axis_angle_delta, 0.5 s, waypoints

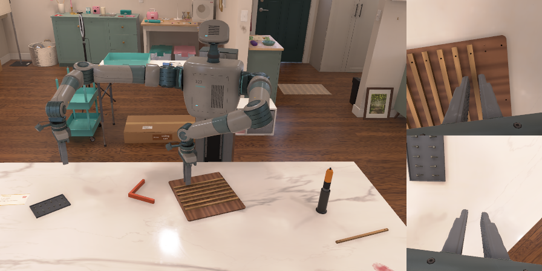R 563 -604 888, 0 0 -100, -71 -70 0, 24. L 460 -35 799, 0 1 -100, -84 -54 0, 17. Base. Camera 1860 318 1775, -87 -18 -45, -21 98 3

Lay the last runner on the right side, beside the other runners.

right position: 0.0 0.0 0.0
left position: 0.0 0.0 2.1; rotation: 0.44 0.90 0.03 0.1
base: 0.0 0.0 0.0
